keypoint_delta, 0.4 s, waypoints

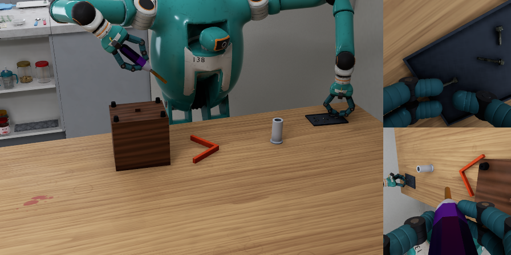R -170 522 1525, 68 71 18, -67 70 -24, 21, tips 0 -18 145, 12 19 146, -12 21 147. L 593 874 1846, 0 100 1, -93 0 36, 8, tips 0 13 129, 12 -12 131, -12 -12 131. Base. Camera 1650, -1 45 89, 100 1 0

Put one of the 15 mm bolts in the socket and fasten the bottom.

R500499500490511497509490504t500525489i500478490m500475489 L498511491502499518511499517t500500500i500500500m500500500
